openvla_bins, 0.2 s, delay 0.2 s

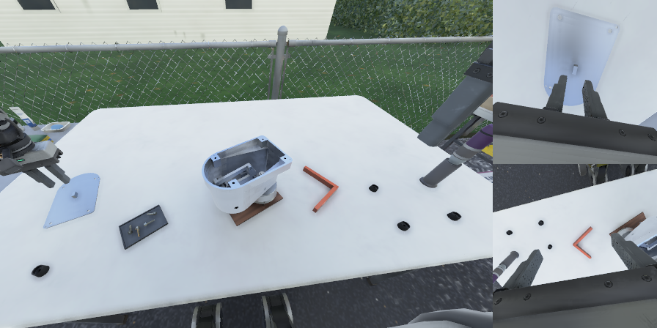R 283 -41 201, 0 71 71, -99 8 -9, 110. L -567 51 493, -1 71 71, -90 30 -32, 26. Base. Head -7 45. Camera 465, 0 -71 -71

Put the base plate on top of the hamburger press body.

128 128 128 128 128 128 255 128 136 136 128 128 128 52 128 128 128 128 128
